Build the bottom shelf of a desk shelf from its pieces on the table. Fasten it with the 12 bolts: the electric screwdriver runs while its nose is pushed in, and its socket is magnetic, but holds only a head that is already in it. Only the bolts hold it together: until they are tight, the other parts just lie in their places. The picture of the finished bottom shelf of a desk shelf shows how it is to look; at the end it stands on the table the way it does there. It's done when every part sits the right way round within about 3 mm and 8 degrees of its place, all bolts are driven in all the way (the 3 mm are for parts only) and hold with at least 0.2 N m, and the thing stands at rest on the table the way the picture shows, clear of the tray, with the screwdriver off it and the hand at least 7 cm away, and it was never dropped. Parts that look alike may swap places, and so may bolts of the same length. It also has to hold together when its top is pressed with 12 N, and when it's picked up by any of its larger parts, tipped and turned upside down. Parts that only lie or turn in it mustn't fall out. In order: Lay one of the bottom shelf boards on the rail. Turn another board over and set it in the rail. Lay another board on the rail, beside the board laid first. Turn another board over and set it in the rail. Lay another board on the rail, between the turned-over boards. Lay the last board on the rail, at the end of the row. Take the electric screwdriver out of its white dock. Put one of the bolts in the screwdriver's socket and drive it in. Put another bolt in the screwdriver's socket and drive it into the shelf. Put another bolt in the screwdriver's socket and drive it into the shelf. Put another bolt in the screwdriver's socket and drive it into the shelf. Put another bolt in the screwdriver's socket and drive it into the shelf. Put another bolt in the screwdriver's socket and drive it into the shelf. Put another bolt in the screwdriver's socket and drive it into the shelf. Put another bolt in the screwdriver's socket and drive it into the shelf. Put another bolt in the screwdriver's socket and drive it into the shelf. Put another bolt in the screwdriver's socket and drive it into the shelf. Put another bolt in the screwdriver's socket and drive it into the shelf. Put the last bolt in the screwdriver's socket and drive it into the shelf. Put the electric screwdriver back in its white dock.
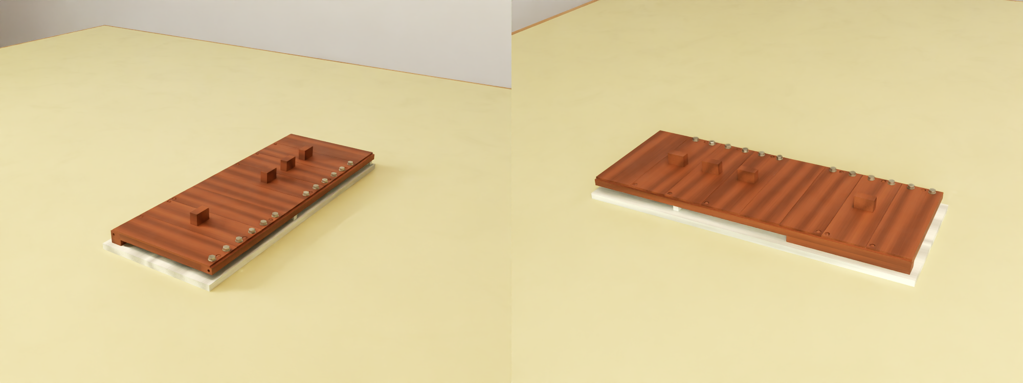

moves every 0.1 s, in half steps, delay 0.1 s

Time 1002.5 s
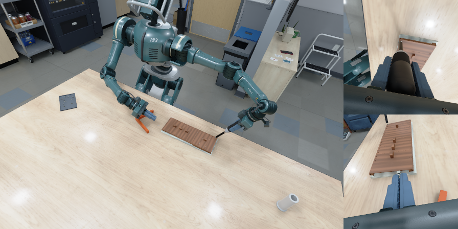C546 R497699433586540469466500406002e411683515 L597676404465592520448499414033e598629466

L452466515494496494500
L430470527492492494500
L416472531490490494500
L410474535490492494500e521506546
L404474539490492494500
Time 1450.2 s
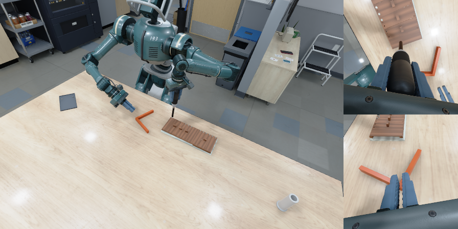C546 R458693444573561470474485405007e379663527 L527664436499600500411499454033e597626464

R400496527496490528500 L566528505
R400500527496490528500 L540528502
R402502527496490528500 L514524500
R402504527498490528500 L500516498
R398504529500488530500 L498510500
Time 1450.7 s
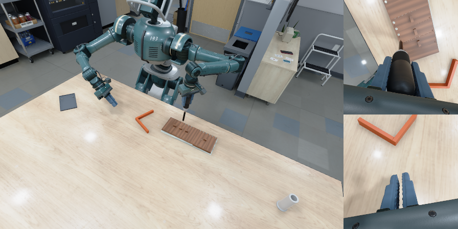C546 R431693451557578472487475404007e368654536 L538671437500600500411500455033e603624474

R398504531500488530500
R398504531500488528500
R400504531500488528500 L500498500
R402506529502488528500
R400506529502486528500
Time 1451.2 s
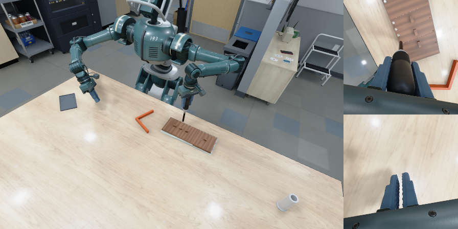C546 R404694460537590477505473404007e362647546 L538672437500600500411500455033e603624474

R398508529502486528500
R398510529504488528500
R398510529504488528500
R400514529506486526500e492480520
R400518529506486526500 L500498500
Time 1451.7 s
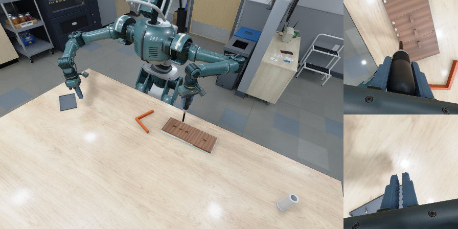C546 R376696468515597483524480405007e360642553 L538672437500600500411500455033e603624474

R402518527506486526500
R404518529506486526500
R400516529508486528500
R402516527508486526500
R422522521508490520500
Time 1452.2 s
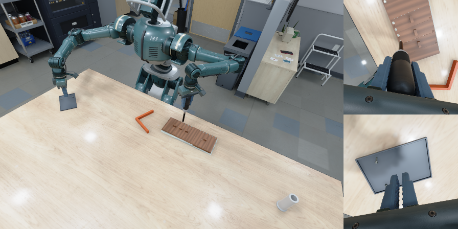C546 R349701476492599490540494409007e359640556 L538672437500600500411500455033e603624474

R444530515506492514500
R472530508502496508500
R494524504
R502514502
hold
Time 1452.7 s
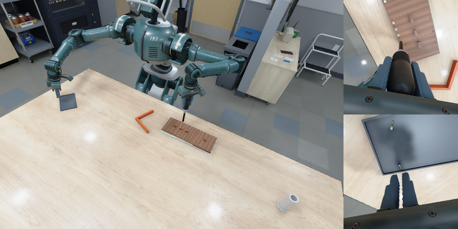C546 R339708479484598493544500410007e359642556 L538672437500600500411500455033e603624474

hold
hold
hold
hold
hold
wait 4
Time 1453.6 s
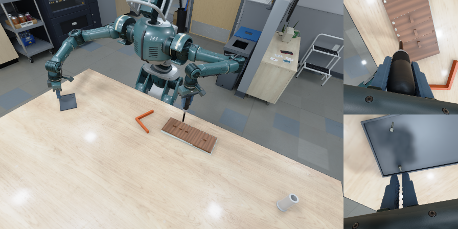C546 R339708479484598492544500410007e359642556 L538672437500600500411500455033e603624474

hold
hold
hold
hold
hold
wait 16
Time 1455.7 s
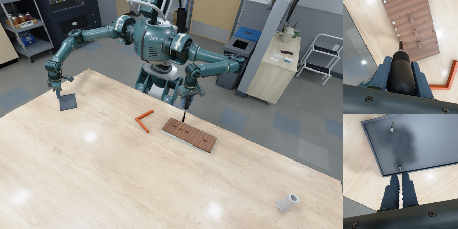C546 R339708479484598492544500410007e359642556 L538672437500600500411500455033e603624474

hold
hold
hold
hold
hold
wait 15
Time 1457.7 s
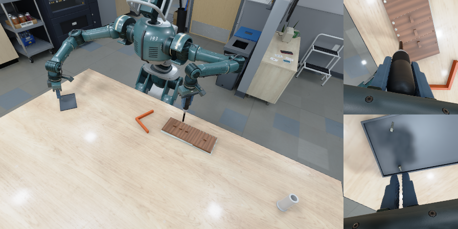C546 R339708479484598492544500410007e359642556 L538672437500600500411500455033e603624474

hold
hold
hold
hold
hold
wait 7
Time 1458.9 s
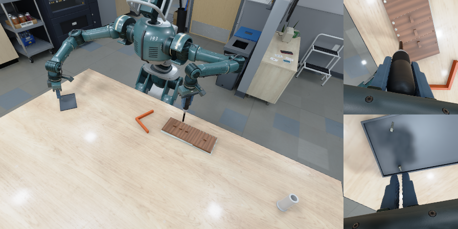C546 R339708479484598492544500410007e359642556 L538672437500600500411500455033e603624474

hold
hold
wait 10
R500504500 L500500500
R500512500 L500504502
R500516500 L502506502
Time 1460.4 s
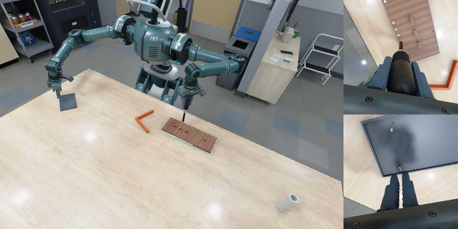C546 R339709479484598492544500410007e359643556 L538672437500600500411500455033e603624474

R500516500 L502504500
R500512500 L500502498
R500508500500500500503 L498502498
R502504500500500500503
R502502500500500500497 L500500500
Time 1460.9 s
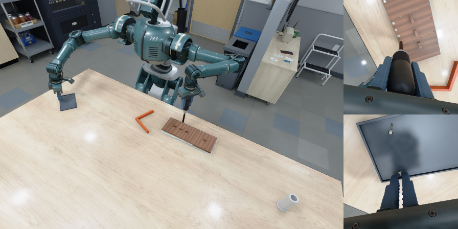C546 R339712478484598493544500410010e359644556 L538674437500600500411500455033e603624474

L502498500
L504498502
L502498504
R502498500
L498500502
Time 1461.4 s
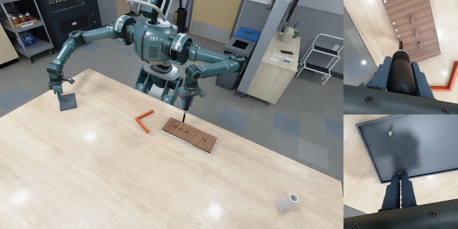C546 R339712478484598493544500410005e359644556 L539674437500600500411500455033e603624475

R502500500 L496498502
R504500502 L496498500
R504500502 L498498496
R504500504
R506500502 L500500500
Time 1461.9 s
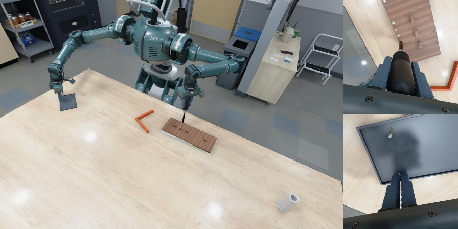C546 R340712479484598492544500410005e359644556 L538674437500600500411500455033e603624474

R506500502
R504500502 L502500500
R504502504 L502500500
R504502502
R504500502
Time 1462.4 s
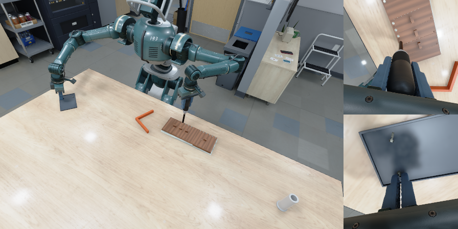C546 R341712479484598493544500410005e359644557 L538674437500600500411500455033e603624475

R504500500
R502502500
hold
R498502500
R496502500
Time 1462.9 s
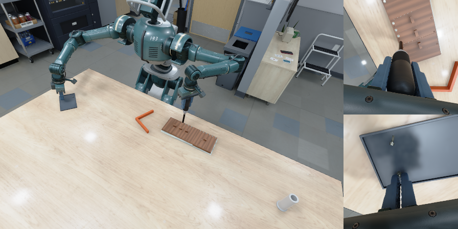C546 R342712480484598493544500410005e359644557 L538675437500600500411500455033e603624475

R498502500
R500502498
R500502498500500500495
hold
hold
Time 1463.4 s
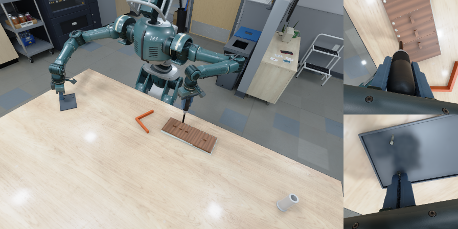C546 R342713479484598493544500410002e359644557 L538675437500600500411500455033e603624475

hold
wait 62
R498496500
R500486500 L498500502
R512472496498500498500 L498502502
R528464492498504494500
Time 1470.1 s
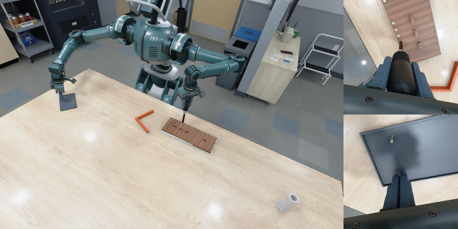C546 R342710479485598492544500410002e359643557 L538675437500600500411500455033e603624475

R552468485496508486500 L500504500
R578478475494510480500 L500506500
R594484469492512478500 L500506500
R598488467492514476500 L500508500
R598488469494514474500 L500508500
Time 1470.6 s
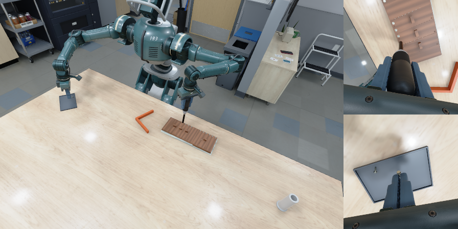C546 R363703472500599487534488407002e359643555 L538676437500600499411500455033e603624475

R602488469494512474500 L498508500
R604486469494512474500e506506476 L498508500
R602484469496514474500 L500508500
R598486467496514474500
R596490465496512474500
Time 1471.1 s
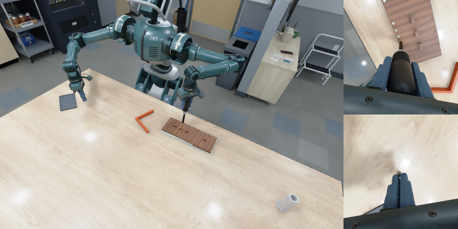C546 R391700464522596481517477404002e362646548 L538676437501600499411500455033e603624475

R596492467496512474500
R600492469498512474500 L500508500
R600490469498512474500
R600490467500512474500
R598494469500512474500
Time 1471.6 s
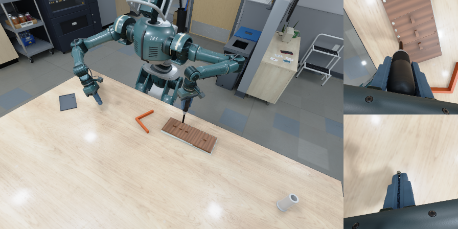C546 R418697455542588477500474403002e367652538 L538676437501600499411500455033e603624475

R598496469500510474500
R600498471500510472500 L500508500
R602500469500510472500
R602500469502510474500 L500508500
R602498469502510474500 L500508500
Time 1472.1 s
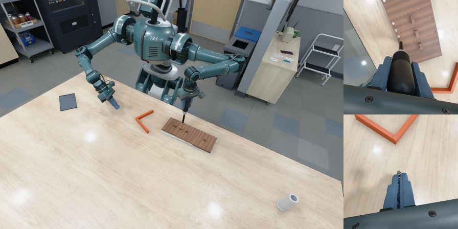C546 R446697447560575473485477404002e376661528 L538676437501600499411500455033e603624475

R598500469504510472500
R596504469504508472500 L500508500
R594506469504508472500
R596506469504508474500
R596504469504508474500 L500508500
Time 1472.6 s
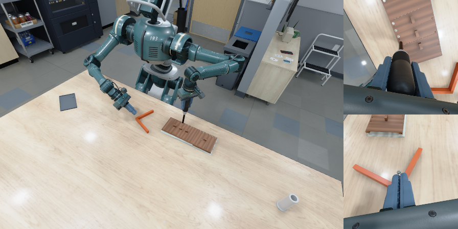C546 R472697439575558470472487405002e391670519 L538677437501600499411500455033e603624475

R598504471504506472500
R588506473506506474500 L500508500
R578506477506504478500
R558504483504504484500 L500508500
R538502486502502490500
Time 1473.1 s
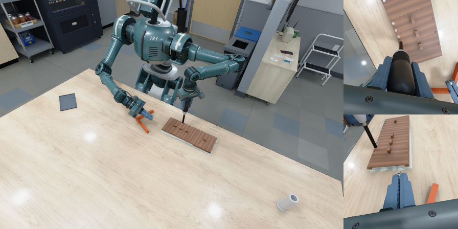C546 R495699432585542469466499406002e408677513 L538677437500600499411500455033e603624475

R518500492
R506502498500500498500
hold
R498500500
hold
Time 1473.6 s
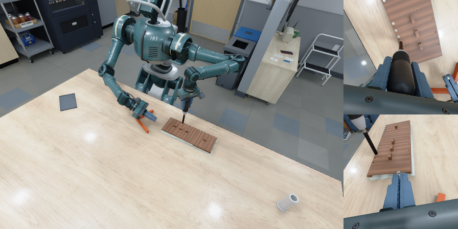C546 R497699431586540469466500406002e410677513 L538677437500600499411500454033e603624475

hold
hold
hold
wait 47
L500506500
L500504500
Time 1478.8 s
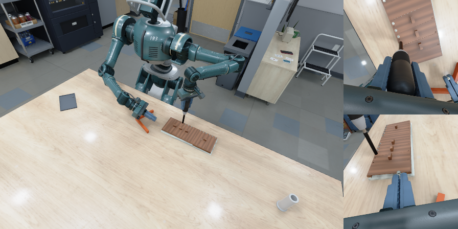C546 R497699431586540469466500406002e410677513 L538677437500600499411500455033e603624475

L502500500500502502500
L502498498502502504500
L508498494504500508500
L518500488508500516500
L526502484514500522500
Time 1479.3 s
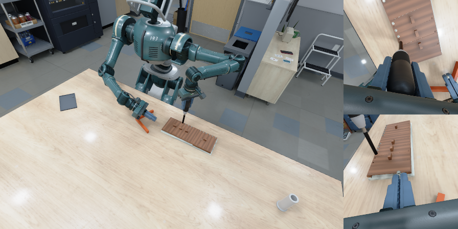C546 R497699431586540469466500406002e410677513 L540676436496600502411497455033e604623478

L530504480516500526500
L530508480516500528500e510502522
L530510482516500528500
L526510484514500524500
L522508488510500518500
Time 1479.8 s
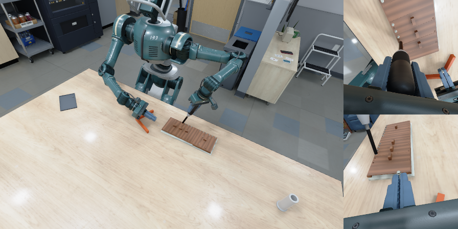C546 R497699431586540469466500406002e411677513 L548678431470594517413481454033e606623483

L514500494506500510500
L508492498
L502478500498498498500
L496464500498496496500
R500500500 L478460504496488494500
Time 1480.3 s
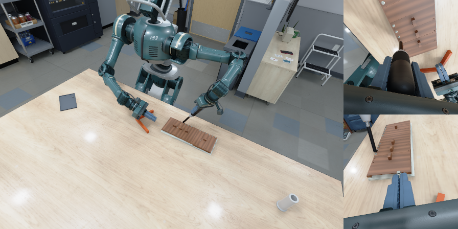C546 R497699431586540469466500406002e411677513 L550676430465591520415478452033e607623484

L456466509494478490500
L440472513492470486500
L434474511492466486500
L432476511492466488500
L432474513490466490500
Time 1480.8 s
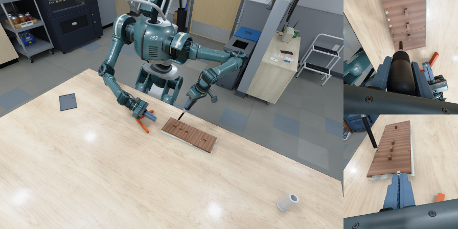C546 R497699431586540469466500406002e411677513 L539668432471596508425483436033e606623482

L432474515490464490500
L432476515490464492500
L430476513490464494500
L430474513488464494500
L430474513488466494500
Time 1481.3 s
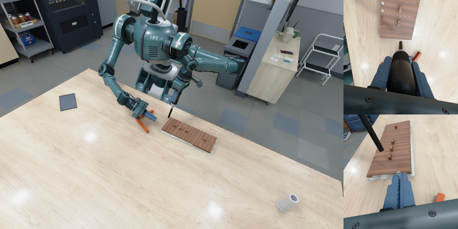C546 R497699431586540469466500406002e411677513 L518661436482598489450481415033e596625463

L432476513486466496500
L442484511488470498500
L456496509492476498500
L474506508494484500500
L490512504
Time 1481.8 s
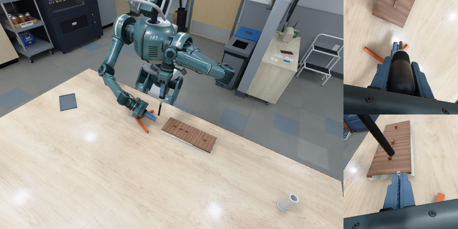C546 R497699431586540469466500406002e411677513 L502657439490596475474473407033e579627446

L500510502
L502504502
hold
L500498500500500498500
hold
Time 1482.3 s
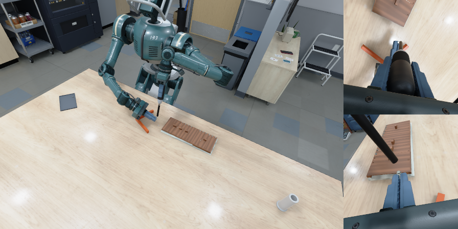C546 R497699431586540469466500406002e411677513 L502659440490596474475472407033e579627446

L500498500
hold
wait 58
L500502500
L498506500500502502500
L498512502500506502500
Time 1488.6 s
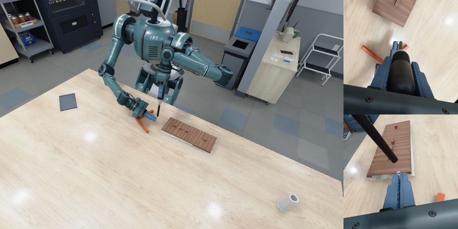C546 R497699431586540469466500406002e411677513 L502660440491596474474472407033e579627447

L496516504500508502500
L496516502500510502500
L498510502500510500500
L500506500500508498500
L500502500498508498500
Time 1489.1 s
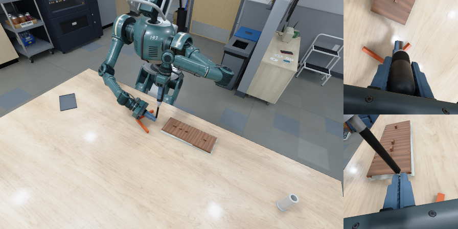C546 R497699431586540469466500406002e411677513 L501663440488596475467472410033e581629448

L498500498500508498500
L496498494502508498500
L494496486510508496500
L490494480516506494500
L488494476520506492500
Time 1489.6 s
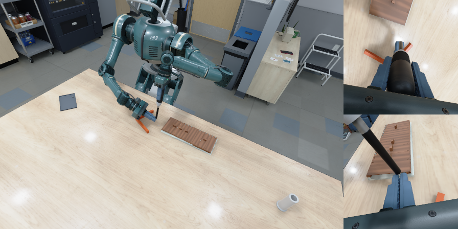C546 R497699431586541469466500406002e411677513 L501663438490598481460478411033e578629446

L490496474522506492500
L492498476520508494500
L492500480516512494500
L494500488510518496500
L498500494504522500500
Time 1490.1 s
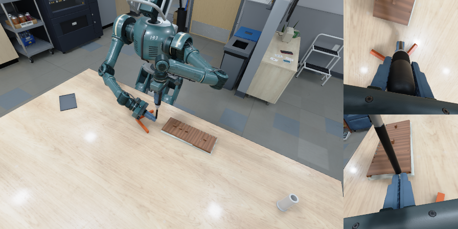C546 R497699431586541469466500406002e411677513 L498663432497600500451498413033e571630441

L500500500500526502500
L500500500498526500500
L498500502498526500500e500494500
L498498502498528502500
L500498502500528502500
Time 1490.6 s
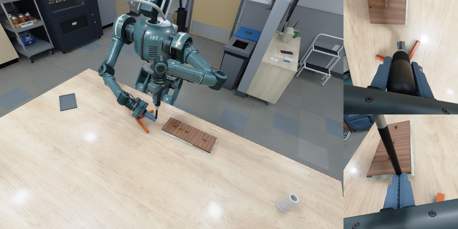C546 R497699431586541469466500406001e411676513 L498663431497600500432498427033e571629441

L500498500500526502500
L498498500500524502500
L498498502500518500500
L498500502500510500500
L500500500500500502500
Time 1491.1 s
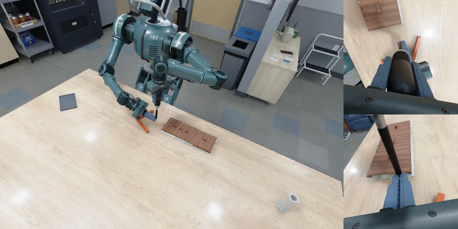C546 R497699431586540469466500406002e411676513 L498663432498600500418498443033e570630441

hold
hold
R500498500
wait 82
R502500500500500500514
R502500500500500500507
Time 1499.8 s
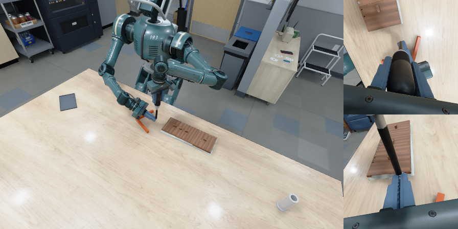C546 R497699431586541469466500406002e411676513 L498663431497600500418498442033e571630441

R500500500
hold
hold
R494498502 L500494500
R488496506 L502488500
R474490512502502500500 L518486504
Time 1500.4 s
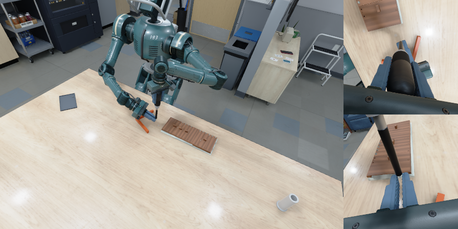C546 R496698431586541469466500406007e410676513 L498663431497600500418497442033e571629441

R456488517508504500500 L542488509500502498500
R436486525524510498500 L568494513
R422484531540516496500 L586502519500502498500
R414486535550520497500 L594512523500502498500
R408488535554524497500 L594518521500502496500
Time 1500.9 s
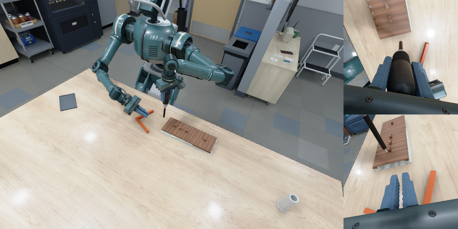C546 R480695438584546470457521412007e394672520 L515662435498600500417498444033e588627454

R406492535556528499500 L586522519500502496500
R404492535556530499500 L576526519
R408492537554530499500 L550526513500502498500
R406494539554532499500 L524528506
R406496539554532501500 L506522502
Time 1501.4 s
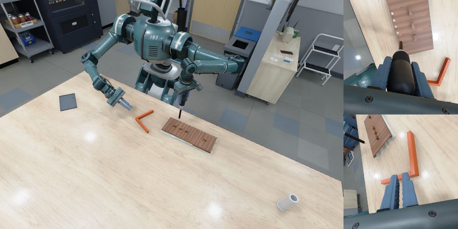C546 R457693446578558475440556443007e380665528 L533668439500600500416500445033e600623470

R408500537554534501500 L502514500
R406500537552536503500 L500506500
R401502541550538503500
R399504541548540505500
R404506539548540505500 L500498500
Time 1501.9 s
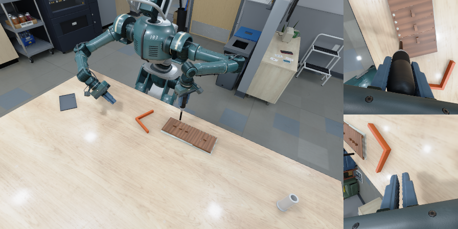C546 R428693458568571482429570505007e367654542 L534672439500600500416500445033e601623472

R404506537548542505500
R404506537546544507500
R404506537544544509500
R406508539542546509500
R405510541540546508500
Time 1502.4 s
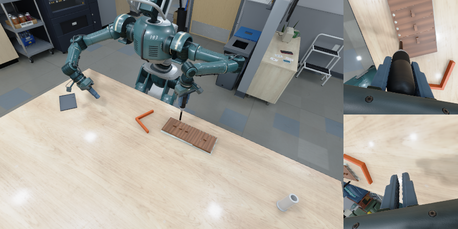C546 R401694469557581488439552560007e361647551 L534672439500600500416500445033e601623472

R403514541540548508500
R406516537538548510500
R406520535536548510500
R404520535534550512500
R404520537532550512500
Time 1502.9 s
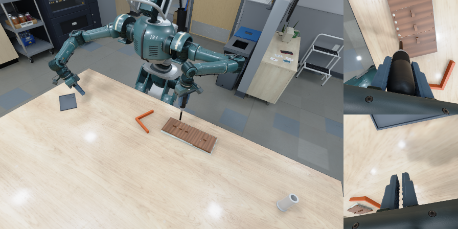C546 R375698480546589495473520594007e359642557 L534672439500600500416500445033e601623472

R420526533528544510500
R442532523520534508500
R468532512512518506500
R488528504504506504500
R498520500
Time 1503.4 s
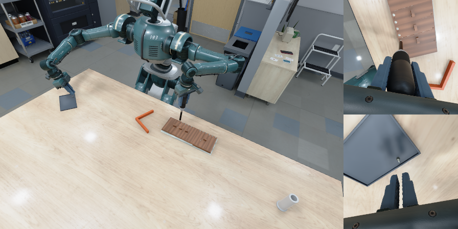C546 R359706486538592499503500600007e359643557 L534672439500600500416500445033e601623472

hold
hold
R502500500
hold
hold
